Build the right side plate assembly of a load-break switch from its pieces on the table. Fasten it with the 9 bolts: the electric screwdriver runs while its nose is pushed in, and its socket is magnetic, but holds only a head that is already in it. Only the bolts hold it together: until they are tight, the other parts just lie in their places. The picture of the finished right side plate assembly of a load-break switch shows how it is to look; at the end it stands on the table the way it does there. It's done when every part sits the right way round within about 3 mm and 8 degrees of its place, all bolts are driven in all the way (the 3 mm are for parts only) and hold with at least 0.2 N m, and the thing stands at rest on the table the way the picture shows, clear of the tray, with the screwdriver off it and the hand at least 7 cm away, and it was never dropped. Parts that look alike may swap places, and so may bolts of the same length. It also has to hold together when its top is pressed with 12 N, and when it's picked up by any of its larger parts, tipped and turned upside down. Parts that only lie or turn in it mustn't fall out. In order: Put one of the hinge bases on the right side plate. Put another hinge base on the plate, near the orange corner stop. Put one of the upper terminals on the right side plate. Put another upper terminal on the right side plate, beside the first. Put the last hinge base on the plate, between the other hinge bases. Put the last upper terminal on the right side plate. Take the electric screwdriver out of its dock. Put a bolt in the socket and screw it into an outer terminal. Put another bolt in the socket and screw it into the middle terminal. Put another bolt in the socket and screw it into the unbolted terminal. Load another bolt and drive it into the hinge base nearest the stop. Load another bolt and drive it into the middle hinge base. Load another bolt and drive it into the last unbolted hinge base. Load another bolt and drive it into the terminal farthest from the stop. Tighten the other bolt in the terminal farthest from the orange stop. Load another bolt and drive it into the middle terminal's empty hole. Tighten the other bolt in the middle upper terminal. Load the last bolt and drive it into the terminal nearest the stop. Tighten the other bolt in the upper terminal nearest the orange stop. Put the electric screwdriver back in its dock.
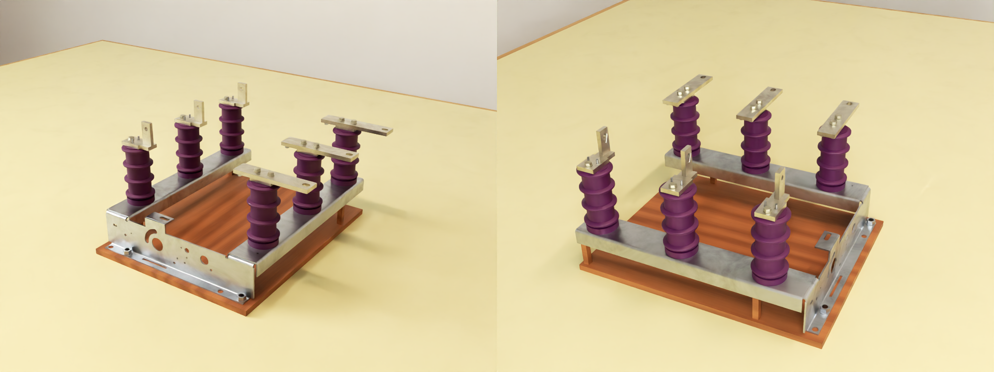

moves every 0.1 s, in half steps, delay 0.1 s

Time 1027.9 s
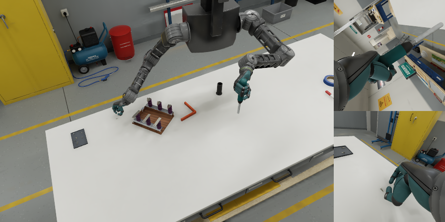C546 R379828566478594474424500565003t518534607i518560608m506543574r490540566e448761642 L577706467534510406594493533000t536438603i520465571m506466571r491469565e652725570

R492528483500502500500
R495528487500502500500
R498522492 Lr499489490
R499514496
R500506498
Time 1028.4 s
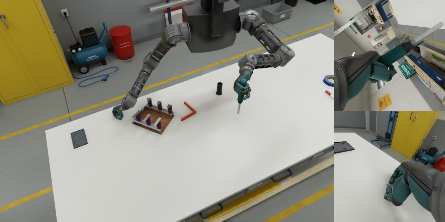C546 R378834562478594475425500566003t518534607i518560608m506543574r490540566e448763636 L577706467534510406594493533000t536438603i520465571m506466571r491469565e652725570

Lm500490485
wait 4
Rt499499500 Lm499490485
hold
hold
Lr498489490
R500502500
Rt499499501i499500500
hold
Ri499500501 Lm500490485
Rt500500501 Lr499489490
R500504500
Rt500500501 Lm501489485
Rt500504501i500495500
R500502500i501495500
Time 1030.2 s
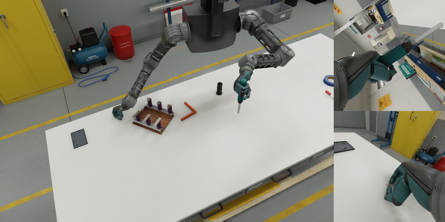C546 R378834562478594474425500566003t517534606i518560608m506543574r490540566e448763635 L577706467534510406594493533000t536438603i520465571m506466571r491469565e652725570

Ri501495500
Rt500502500i501495500
R500502502t500502500i500495500 Lr500489490
Rt500502500
Rt500503500
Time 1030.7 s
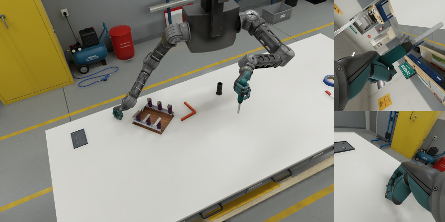C546 R378834562478594474425500566000t518538607i519552608m506543574r490540566e448763635 L577706467534510406594493533000t536438603i520465571m506466571r491469565e652725570

Rt500504500
Rt500501499i500498498
R500504500t500502498i501496497m500500497r500501498
Rr500500497 Lm500490485
Rm500500497r500500497
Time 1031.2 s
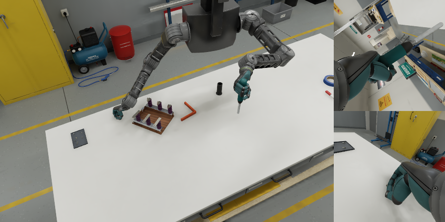C546 R378835562478594474425500566000t518539606i519551608m507543573r490541565e448764635 L577706467534510406594493533000t536438603i520465571m506466571r491469565e652725570

Rm500500497r500500497 Lr499489491
Rm500500497r500500497e606572453
Rm500500497
R515510501502502500500m500500497r500501498 Lr498489490
Lm499490485
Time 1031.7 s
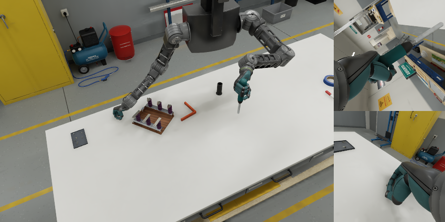C546 R378835562479594474425501566000t518539606i519551607m507544568r490540561e461772630 L578706466534510406594492533000t536438603i520465571m506466571r491469565e652725570

hold
hold
R502502500
R502500500
R502496500 Lr499489490
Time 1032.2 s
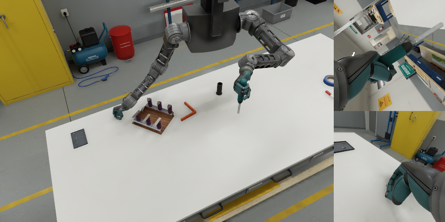C546 R378835562478594475425500566000t518538606i519551608m507544567r490541560e462773629 L577706467534510406594493533000t536438603i520465571m505466571r491469565e652725570

R502492500 Lm500490485
R500486498
R500484498
R500480498
R500478500 Lm501490485
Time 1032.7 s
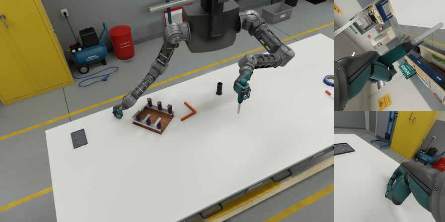C546 R378832562478594475425500566000t518538606i519551608m507544567r490541560e462772630 L577706467534510406594493533000t536438603i520465571m505466571r491469565e652725570

R500478500 Lr500489490
R500484500
R500490498
hold
hold
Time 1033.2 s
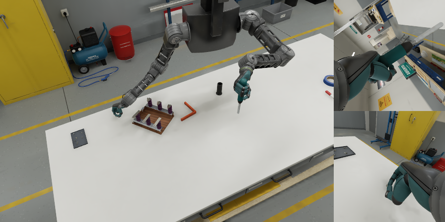C546 R378827562478594475425500566000t518538606i519551608m507544567r490541560e462772631 L577706467534510406594493533000t536438603i520465571m506466571r491469565e652725570

hold
hold
hold
Lr499489491
Lm500490485
hold
Li501492484r498489490
hold
hold
hold
hold
hold
hold
Li502491485m500489485
Lr499489490
hold
hold
hold
hold
hold
Lr500489491
hold
hold
hold
hold
Lr499489490
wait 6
Lm499490485
Lr498489490
hold
hold
hold
hold
Lm500489485
hold
Lr499489491
hold
Lm501490485
hold
Lr500489490
hold
Rt501502500
Li501491486
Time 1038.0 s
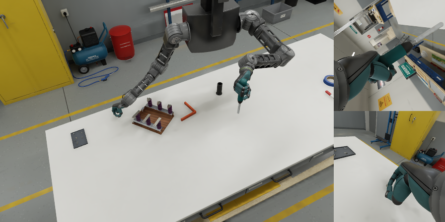C546 R378827562478594475425500566000t518538606i519551608m507544567r490541560e461772631 L577706467534510406594493533000t536438603i520465571m506466571r491469565e652725570

hold
R500494500t500502499
R500488500
R500478500
R500470500
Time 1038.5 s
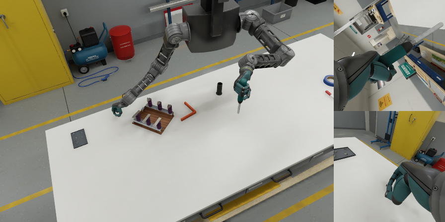C546 R378826562478594475425500566000t518538606i519551608m507544567r490541560e461772631 L577706467534510406594493533000t536438603i519465571m506466571r491469565e652725570

R500462500e490494509 Lm500490485r499489490
R500456500
R500454498
R501456498 Li502491485r498489491
R500460498
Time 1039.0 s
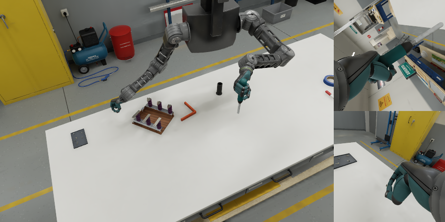C546 R378814562477594475425500566000t518538606i519551608m507544567r490541560e460771633 L577706467534510406594493533000t536438603i519465571m506466571r491469565e652725570

R500466500
R500476500
R500486498 Lr499489490
Lm499490485
hold
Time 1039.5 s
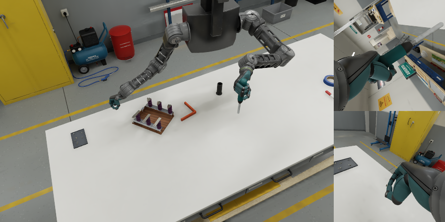C546 R378807562478594475425500566000t518538606i519551608m507544567r490541560e459770633 L577706467534510406594493533000t536438603i520465571m506466571r491469565e652725570

hold
hold
hold
Lm500490485
hold
hold
hold
Lm501490485
Lr500489490
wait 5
Lr499489490
hold
Lm500490485
hold
Ri501496497
hold
Lr498489490
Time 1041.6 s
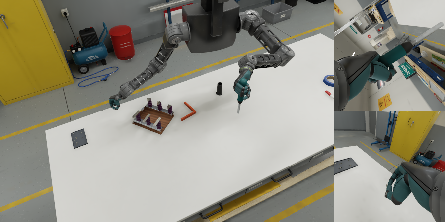C546 R378808562478594475425500566000t518538606i520551608m507544567r490541560e459770633 L577706467534510406594493533000t536438603i520465571m506466571r491469565e652725570

Lm499490485
hold
hold
hold
hold
Lr499489491
Lm500490485
hold
hold
hold
Lm501490485
hold
hold
Li501491485
Lr500489490
hold
hold
hold
hold
Lm500490485r499489490
hold
hold
Li502491485
hold
hold
hold
Lr498489490
hold
hold
Lm499490485
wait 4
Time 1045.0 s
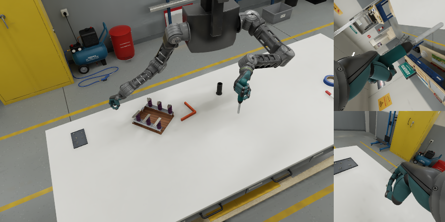C546 R378808562478594475425500566000t518538606i520551608m507544566r490541560e459770633 L577706467534510406594493533000t536438603i520465571m505466571r491469565e652725570

R501500498 Lr499489491 B500500499
R503500495 Lm500490485 B500500498
R504500493500498500500e494496501 B500500497
R504498491 B500500497
R503498489500498500500 Lm501490485r500489490 B500500496
R505500486 B500500495
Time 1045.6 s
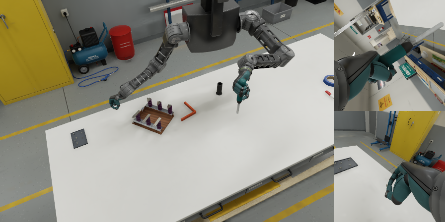C546 R378807562478594475425500566000t518538606i520551608m507544566r490541560e458770633 L576706467533510406594493532000t536438603i520465571m505466571r491469565e651725569

R507500486500498500500 B501500494
R506500484500496500500 B501500493
R507500480 B500500492
R507500480500496500500 B500500492
R510500481500496500500 B500500491
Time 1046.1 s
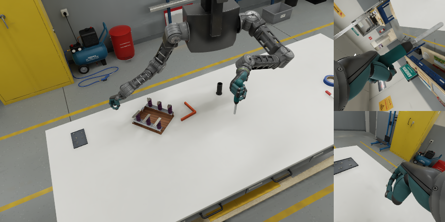C546 R378808562478594475425500566000t518538606i520551608m507544566r490541560e458771633 L571706466531510405595493530000t536438603i520465571m506466571r491469565e650725567

R511500477500496500500 B500500490
R512500472500496500500 Lr499489490 B500500489
R512500472500496500500 Lm500490485 B501500489
R512500472500494498500e493498489 B501500488
R513500468500494498500 B501500487
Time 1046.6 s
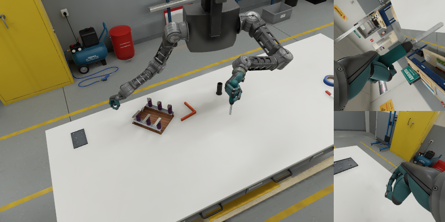C546 R378808562478594475425500566000t518538606i520551608m507544566r490541560e458771633 L565706465527510404596493526000t536438603i520465571m506466571r491469565e647725563

R513500468500494500500 B500500486
R516500465500494500500 Li501491485r498489491 B500501485
R518500465500494500500 B501500485
R518500463500494500500 Lm499490485 B501500484
R512498458500494500500e492500483 B500501483
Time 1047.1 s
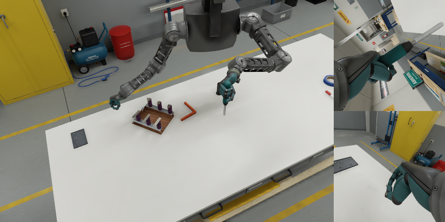C546 R378808561478594475425500566000t518538606i520551608m507544566r490541560e457772634 L555706464522510403598492521000t536438603i519465571m506466571r491469565e643725558

R519502460500494500500 Lr499489490 B501500483
R517500461500492500500 B501500483
R516496455498492500500 B501500482
R522500455500492500500 Lm500490485 B501500481
R520502454500492500500 B500501480
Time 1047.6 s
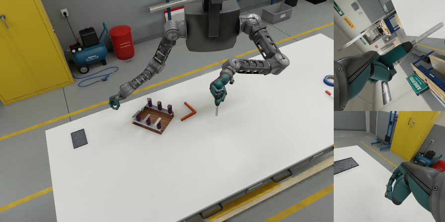C546 R378808561478594475425500566000t518538606i520551608m507544566r490541560e455772634 L544706464515510402599493514000t536438603i519465571m505466571r491469565e638725551

R522500454500492500500 B500501480
R522500454500492500500e493500479 Li502491485m501490485 B501500480
R521498450500492500500 B501500479
R518498448500492500500 B501500478
R522502449500490498500 B501500478
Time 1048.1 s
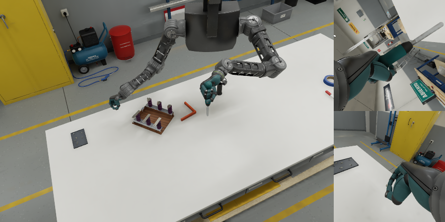C546 R378807561478594475425500566000t518538606i520551608m507544566r490541560e455773635 L531706464507510401600493506000t536438603i520465571m506466571r491469565e632725544

R522500449500490500500 B501501478
R524500447500490500500 Lr500489490 B501501477
R525500444498490500500e497498472 B501500477
R522500445498492500500 B501500477
R522498447500492500500 B501501476
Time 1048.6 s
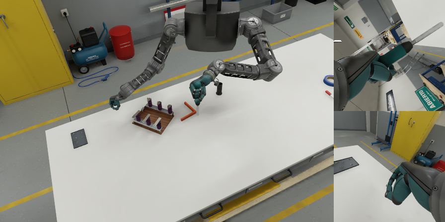C546 R378807561478594475425500566000t518538606i520551608m507544566r490541560e455773635 L517706466499510400600493498000t536438603i520465571m506466571r491469565e624725537

R527500444500490498500 B501501476
R527502442500490500500 B501501476
R521500443500490500500 Lm500490485 B500501475
R523500443500490500500e495498472 Lr499489491 B501500475
R525500444500490500500 B501500475
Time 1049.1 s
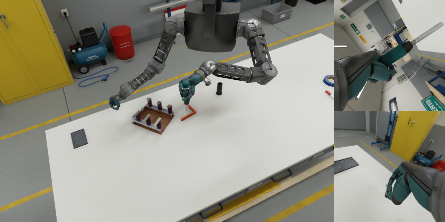C546 R378808561478594475425500566000t518538606i520551608m507544566r490541560e456773634 L502706470489510401599493489000t536438603i520465571m506466571r491469565e615725531

R523496441500490500500 B501501475
R529500441500490500500 Lr498489490 B501501475
R526502440500490500500 B501501475
R524500440500490500500 Lm499490485 B501501475
R523498441498488500500 B500501475
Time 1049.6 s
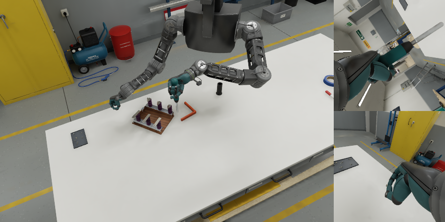C546 R378808561478594475425500566000t518538606i520551608m507544566r490541560e456772634 L487706475480510403598493479000t536438603i520465571m506466571r491469565e605725524

R525500442498488500500 B500500475
R527500442500490500500e499492469 B501500475
R523498441500490500500 B501501475
R523498441500490500500 Lm500490485 B501501475
R527502442500490498500 B501501475
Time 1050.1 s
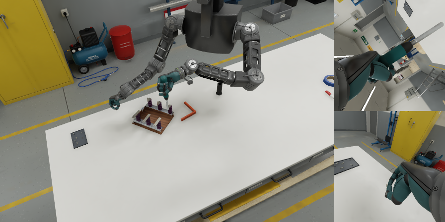C546 R378807561478594475424500565000t518538606i520551608m507544566r490541560e456771634 L472706481471510405595493470000t536438603i520465571m505466571r491469565e595725519

R525500442500490500500 B501501475
R523500443500490500500 Lr500489491 B501501475
R523500443500490500500 B500501475
R523500443500490500500 Lm501490485 B500501476
R523500445500490500500 B501501476
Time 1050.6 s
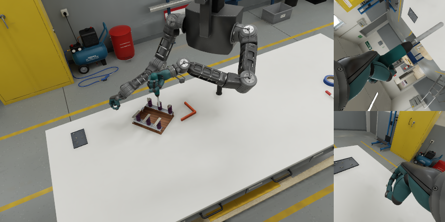C546 R378807561478594475424500565000t518538606i520551608m507544566r490541560e458769633 L458706489462510408592493461000t536438603i520465571m505466571r491469565e584725515

R523498443498492500500 Lr499489490 B501501476
R522498445498492500500 B501501477
R522500447500490500500 B500501478
R522500447500490500500 B500501478
R522500449500492500500 B501500477
